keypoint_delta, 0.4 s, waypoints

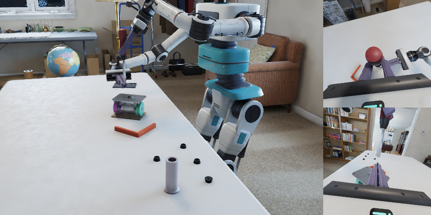R -183 421 1466, 30 12 -95, -95 0 -30, 3. L -185 253 1448, -56 82 -8, -14 0 99, 30. Base. Camera 572, 0 34 94, 100 0 0

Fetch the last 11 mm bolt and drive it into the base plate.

R503500494503501501495501498 L501499500500500491498500510 B500500500
